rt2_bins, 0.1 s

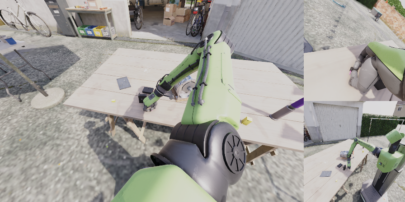R 382 -345 -3, 3 7 -100, 41 91 7, 0, tips 18 35 106, 19 55 108, 6 45 64, -10 43 57. Base. Head -48 50. Camera 102 -58 575, 43 -48 -77, -74 -67 0

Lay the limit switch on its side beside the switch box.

0 128 128 128 128 128 128 255 128 126 129 128 130 129 128 128 128 128 128 128 128 128 128 128 128
